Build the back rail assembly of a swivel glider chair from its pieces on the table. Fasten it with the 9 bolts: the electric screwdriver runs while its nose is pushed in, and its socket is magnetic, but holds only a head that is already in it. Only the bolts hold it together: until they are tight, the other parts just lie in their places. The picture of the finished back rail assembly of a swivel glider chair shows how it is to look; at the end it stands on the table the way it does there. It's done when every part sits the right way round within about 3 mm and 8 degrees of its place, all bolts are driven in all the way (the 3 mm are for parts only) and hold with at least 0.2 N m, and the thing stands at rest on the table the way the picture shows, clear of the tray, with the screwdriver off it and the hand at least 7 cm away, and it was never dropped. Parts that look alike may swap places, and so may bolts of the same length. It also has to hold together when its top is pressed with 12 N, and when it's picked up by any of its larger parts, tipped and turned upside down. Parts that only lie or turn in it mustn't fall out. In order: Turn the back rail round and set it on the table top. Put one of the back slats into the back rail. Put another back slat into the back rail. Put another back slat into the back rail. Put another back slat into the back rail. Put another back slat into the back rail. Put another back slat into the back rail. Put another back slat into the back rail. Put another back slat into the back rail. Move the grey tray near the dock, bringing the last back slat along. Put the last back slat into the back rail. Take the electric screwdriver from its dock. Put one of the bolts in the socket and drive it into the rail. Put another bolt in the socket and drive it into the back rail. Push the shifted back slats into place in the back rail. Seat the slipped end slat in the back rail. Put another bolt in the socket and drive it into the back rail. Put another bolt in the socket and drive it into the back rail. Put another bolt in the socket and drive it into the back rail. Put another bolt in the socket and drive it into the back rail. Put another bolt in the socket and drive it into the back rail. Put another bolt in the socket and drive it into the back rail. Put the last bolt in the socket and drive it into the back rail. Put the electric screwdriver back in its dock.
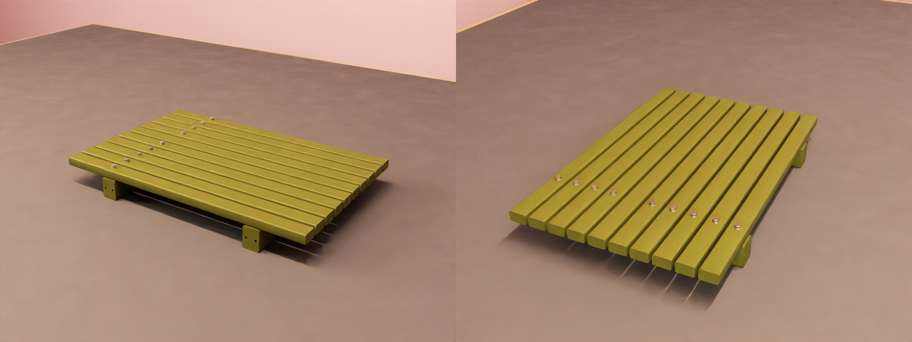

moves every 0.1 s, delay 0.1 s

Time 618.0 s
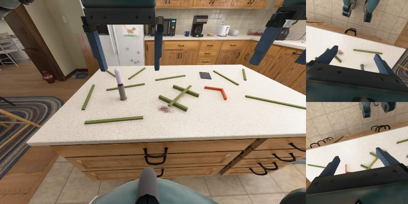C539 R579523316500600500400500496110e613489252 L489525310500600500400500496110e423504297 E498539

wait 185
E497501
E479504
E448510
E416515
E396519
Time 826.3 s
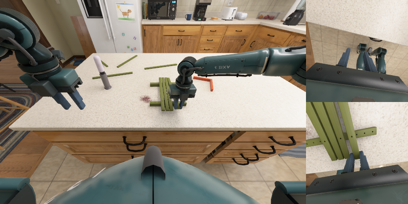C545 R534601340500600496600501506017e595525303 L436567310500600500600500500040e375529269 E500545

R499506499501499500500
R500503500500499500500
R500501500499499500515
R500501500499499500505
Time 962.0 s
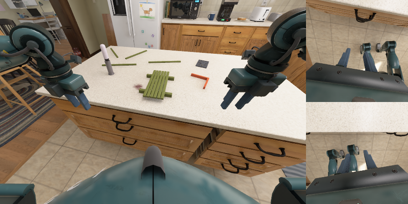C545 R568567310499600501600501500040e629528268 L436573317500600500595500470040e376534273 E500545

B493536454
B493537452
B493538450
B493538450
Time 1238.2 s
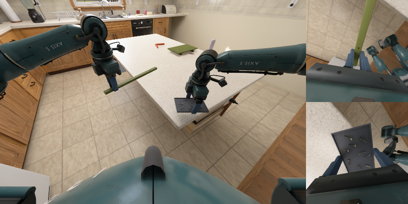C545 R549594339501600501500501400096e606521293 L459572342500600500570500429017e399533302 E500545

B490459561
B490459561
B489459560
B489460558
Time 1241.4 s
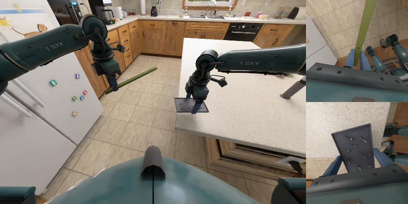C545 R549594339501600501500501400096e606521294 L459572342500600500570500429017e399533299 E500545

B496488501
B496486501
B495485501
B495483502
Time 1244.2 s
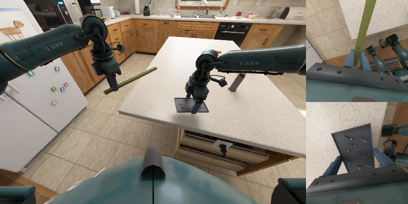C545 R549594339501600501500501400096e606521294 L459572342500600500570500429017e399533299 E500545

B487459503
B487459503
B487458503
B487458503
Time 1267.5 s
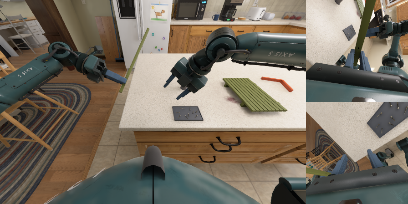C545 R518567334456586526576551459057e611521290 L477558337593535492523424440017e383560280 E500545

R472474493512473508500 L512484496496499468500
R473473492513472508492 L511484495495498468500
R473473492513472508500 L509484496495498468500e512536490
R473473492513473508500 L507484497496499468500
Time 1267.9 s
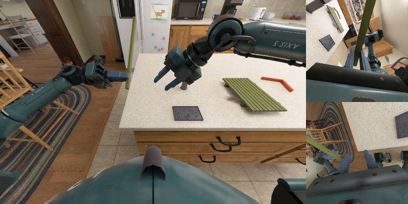C545 R506555330438576519577563502040e609522293 L481551335599488494486417445017e387574276 E500545

R473473492512473507500 L507485497496499468500
R476475492511474507500 L506486497496498471500
R480479492510478506500 L504488497496498474500
R487486494508485504500 L502492498498499482500
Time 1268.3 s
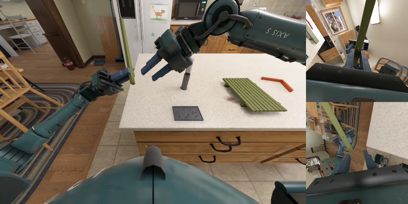C545 R495544327425567505562567541040e604526298 L484545334584446498453428449017e399592272 E500545

R493494497504493502500 L501496499499500491500
R498499499 L501499499500500498500
hold
hold
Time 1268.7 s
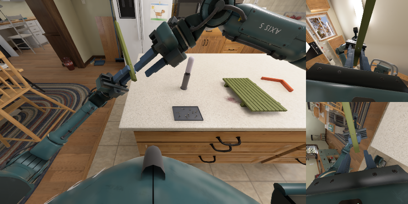C545 R492542325424565501556566550040e602526299 L484543333576435500444434450017e402595272 E500545

hold
B500498499
B500494497
B500488495
B501481493
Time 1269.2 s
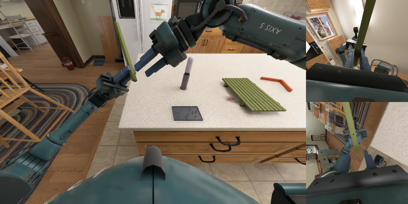C545 R492542325424565501556566550040e603526299 L484543333577436500444434450017e402595272 E500545

B501476491
B501472489
B501469487
B501466486
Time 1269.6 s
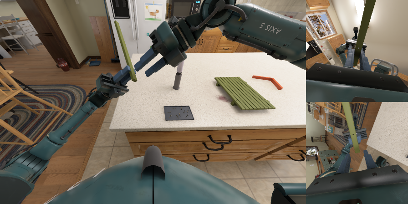C545 R492542325424565501556566550040e602526299 L484543333577436500444434450017e402595271 E500545

B500464486
B500464486
R500500500 B501465486
B501466486
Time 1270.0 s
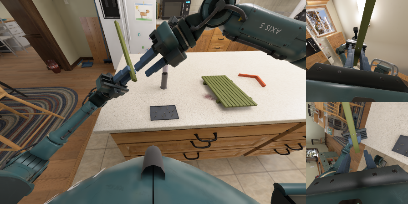C545 R492542325424564501556566550040e602526299 L484543333577436500444434450017e402595272 E500545

B501468487
B501472489
B501476491
B500481492
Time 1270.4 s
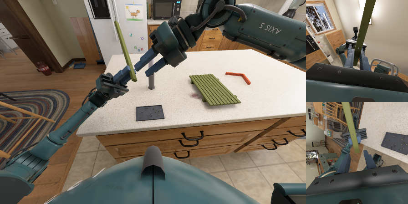C545 R492542325423564501556566550040e602526299 L484543333577436500444434450017e402595272 E500545

B500487494
B500493497
B500497499
B501495498
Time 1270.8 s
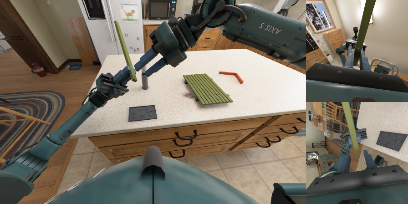C545 R492542325424564501556566550040e602526299 L484543333577436500444434450017e402595272 E500545

B503490496
B504483493
B505477490
B506472488
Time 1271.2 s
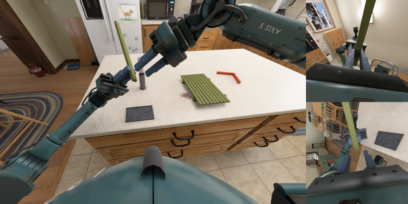C545 R492542325424565501556566550040e602526299 L484543333577436500444434450017e402595271 E500545

B507469487
B507467486
B508465485
B508464484
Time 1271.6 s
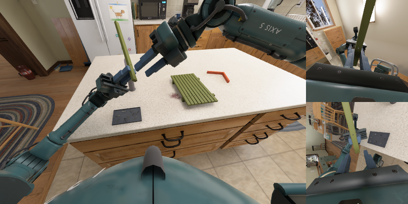C545 R492542325424565501556566550040e602526299 L484543333577436500444434450017e402595272 E500545

B508464485
B507466486
B507469487
B506472488
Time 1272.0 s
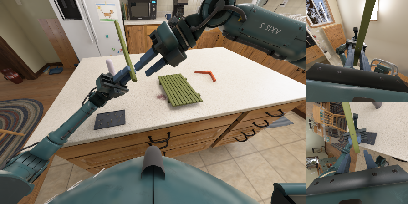C545 R492542325424564501556566550040e604526299 L484543333577436500444434450017e403595272 E500545

B505476490
B504482492
B503488494
B501494497
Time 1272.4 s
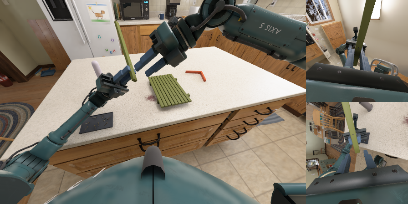C545 R492542325423564501556566550040e602526299 L484543333577436500444434450017e401595272 E500545

hold
hold
hold
hold
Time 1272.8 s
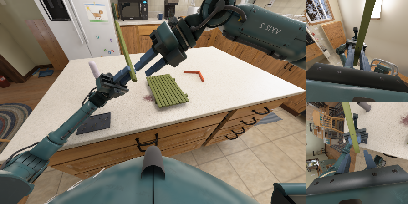C545 R492542325424565501556566550040e602526299 L484543333577436500444434450017e402595272 E500545

hold
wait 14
R498501500500500500497
R493506500
R488510499499500500495
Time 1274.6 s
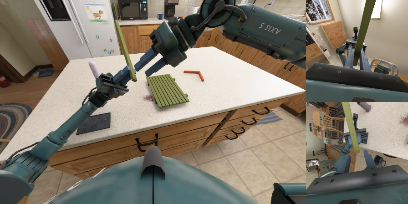C545 R492542325424564501556566550037e601526300 L484543333577436500444434450017e402595272 E500545

R486512499
R487512500500501500497
R489510500
R492508500500500500500
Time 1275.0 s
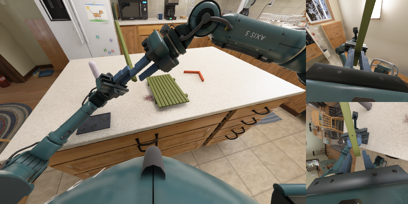C545 R487546325424564501556566549032e599527302 L484543333577436500444434450017e402595272 E500545

R495504500
hold
hold
R501500500500500500468
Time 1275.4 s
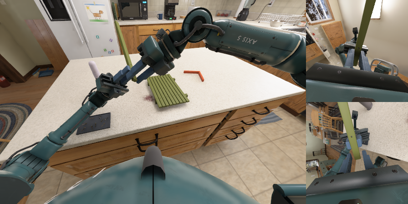C545 R484549325424564500556566549032e597528303 L484543333577436500444434450017e402595272 E500545

hold
R500500500
hold
hold
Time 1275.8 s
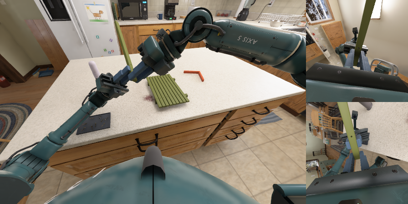C545 R484549325424564500556566549017e597528303 L484543333577436500444434450017e402595272 E500545

hold
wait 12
L500500500500500500517
hold
hold
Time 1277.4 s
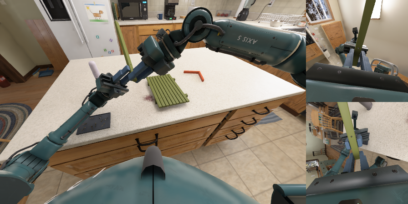C545 R484549325424565500556566549017e597528303 L484543333577436500444434450025e402595272 E500545

hold
L500501500500500500504
L492506500
R501500500 L483514500500500501500
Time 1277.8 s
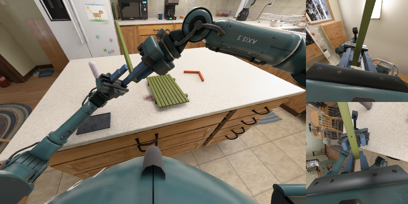C545 R484549325424565500556566549017e597528303 L484544333577436500444434450038e402595271 E500545

R509505504500501497500 L476519498498499508500
R519511510499502493500 L474520495496498517500
R531518516498502489500 L478516492494497524500
R541523519497503486500 L484512491492496529505
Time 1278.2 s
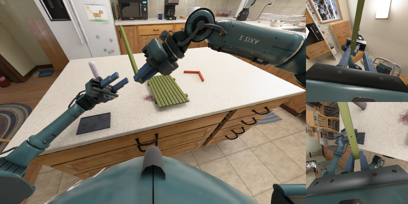C545 R490552328428570501562563547017e598528302 L474551332586450504457423452038e392590265 E500545

R546526520497504485500 L487510490491496531500
R546526519498504484500 L486510490492497531500
R546527521498503483500 L484511490492497532500
R545526523498503483500 L483511490492496532505
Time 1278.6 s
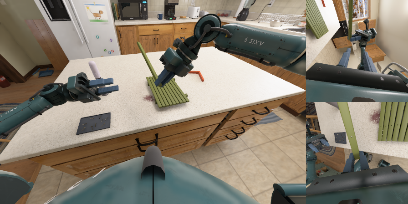C545 R512565338449586500578547541017e604528299 L467557327599500514505407463043e372561256 E500545

R545527523497504484500e502497498 L482510490492496531497
R546527521497504484500 L482510489491497531500
R547526521498504484500 L481510489491496531500
R547526522498504484500 L480510489492496532500
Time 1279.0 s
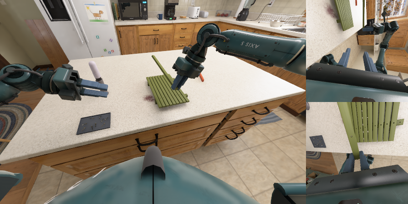C545 R532576347470595498590529534017e604528298 L459561322587546516548416475040e369548252 E500545

R547526523498504483500 L478509490491496532500
R547526522497503483500 L477508490491496531500
R543526520498503485500 L476507489491496531500
R538528518498503487500 L476507488491496532500
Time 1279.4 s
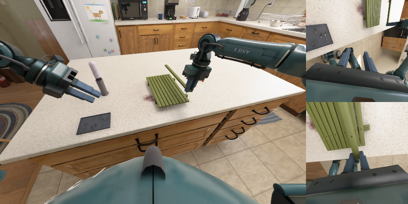C545 R552588356493600495596508528017e602530300 L449565318556582513583445489040e370546259 E500545

R525526512499502491500 L476506488491496532500
R511523506500501495500 L476505487491497531500
R503515501 L478503487492497528500e512492528
Re500499500 L482502489493498524500e510487522
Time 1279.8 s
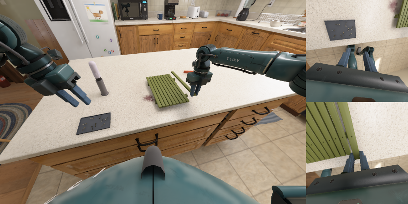C545 R559597360502600493597499526017e600533302 L438566313515599504599485499040e375544271 E500545

L489501493495499516500
hold
hold
L500500500500500500500
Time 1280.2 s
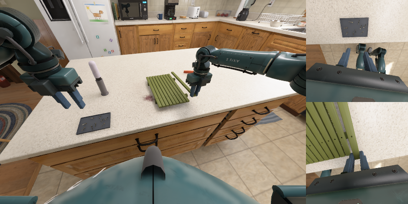C545 R559597360502600494597499526017e600532302 L436567311500600500600500500040e377542274 E500545

hold
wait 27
R498501499
R495502498
R493502497501500501500
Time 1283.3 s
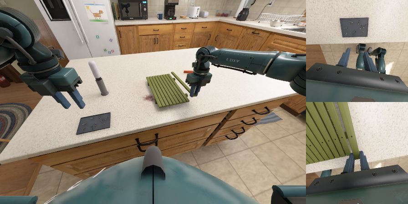C545 R558598359502600494597500526017e600532302 L436567311500600500600500500040e377542274 E500545

R494502496
R496503497
R498505498
R499506499
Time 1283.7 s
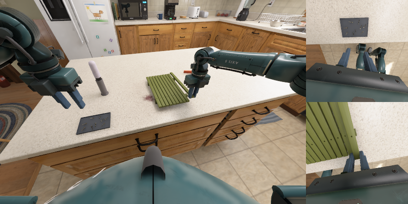C545 R556599358501600494597500526017e600532302 L436567311500600500600500500040e377542274 E500545

R500505500
R501504500
R500503500
R500502500
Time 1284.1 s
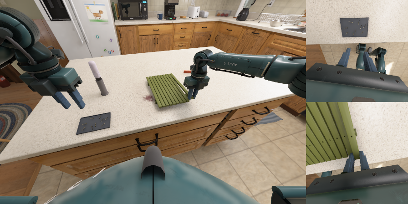C545 R556601358501600494597500526017e600533302 L436567311500600500600500500040e377542274 E500545

hold
hold
R500500500
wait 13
R500501501
R500502502
R500503502
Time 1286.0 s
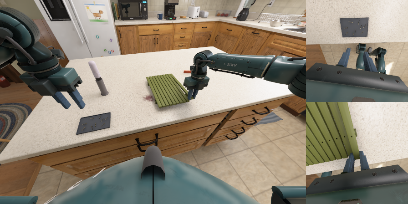C545 R556601358501600494597500526017e600534302 L436567311500600500600500500040e377542275 E500545

hold
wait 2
R500499499
hold
hold
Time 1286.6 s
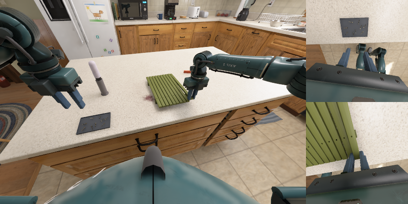C545 R556602358501600494597500526017e600534302 L436567311500600500600500500040e377542274 E500545

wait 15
R503500501500498500500
R506500501500497500500
R507501502500496500500
R507501502500496500500
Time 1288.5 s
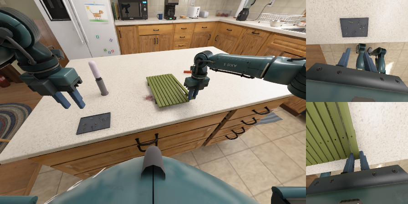C545 R557602359501600495596500528017e601534302 L436567311500600500600500500040e377542274 E500545

R504504501501497500500
R501507500503499501500
R500508499503500501500
R500507500502499501500
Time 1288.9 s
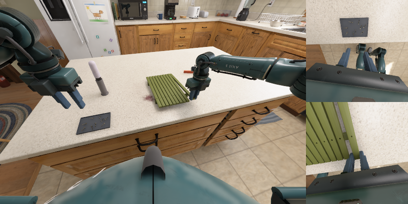C545 R559604359501600498595500531017e603535300 L436567311500600500600500500040e377542274 E500545

R500504500
R500502499500500500514
R500501499500500500505
R500499500
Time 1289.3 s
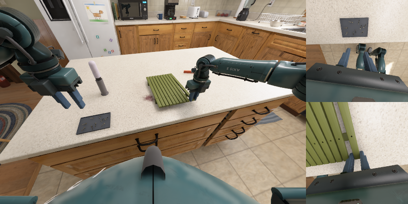C545 R559605359500600500595500531027e603536300 L436567311500600500600500500040e377542274 E500545

R500492500
R501484500
R508486502500502500500
R516493504501505500500
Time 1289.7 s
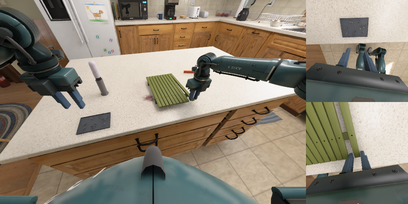C545 R559602359500600500595500531022e604534300 L436567311500600500600500500040e377542274 E500545

R521499505
R520503505
R512508503
R503512501
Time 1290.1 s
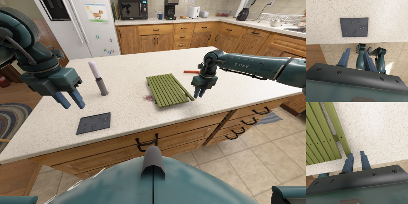C545 R567601361500600501596500527022e607535298 L436567311500600500600500500040e377542274 E500545

R495510499
R491505497
R491501497
R493500498
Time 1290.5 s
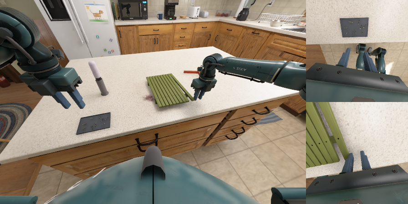C545 R566605361500600501596500527022e606536298 L436567311500600500600500500040e377542274 E500545

R495500499
R496500500
hold
hold
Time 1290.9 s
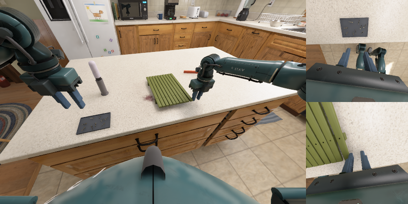C545 R563605360500600501596500527022e605536299 L436567311500600500600500500040e377542275 E500545

R502499500
R504498500
R505492501
R504486502
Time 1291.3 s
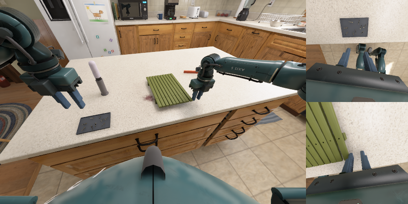C545 R564604360500600500596500527022e606535298 L436567311500600500600500500040e377542274 E500545

R503482501
R501481500
R500486500
hold
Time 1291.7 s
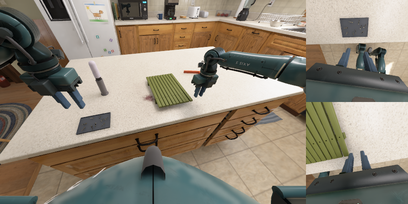C545 R565596361500600501596500527022e606533298 L436567311500600500600500500040e377542275 E500545

hold
hold
hold
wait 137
R500497495500501500506
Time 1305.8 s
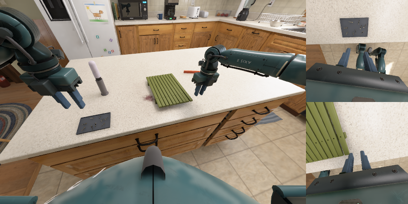C545 R565596361500600501596500527022e606533298 L436567311500600500600500500040e377542274 E500545

R501490485500503500500e509491491
R501483473500504500515 Le500498500
R501478462500506500500
R502476455500507500511
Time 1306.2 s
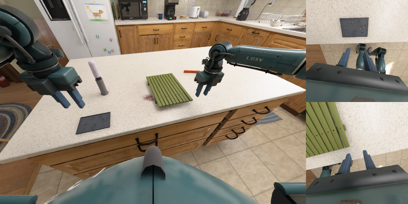C545 R565590352500600501597500522037e610529294 L436566311500600500600500500040e377542274 E500545

R503475452499507500500
R503474453499507500512
R503474453499507500500
R503474453499507500506
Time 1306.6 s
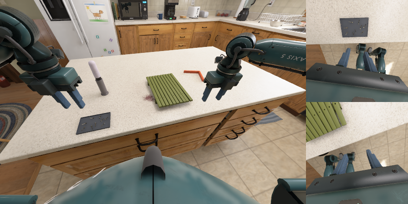C545 R567578330500600501599500511058e622525279 L436567311500600500600500500040e377541274 E500545

R502473455499507500500
R502476460499507500500
R502482467499505500500
R502489478499503500500
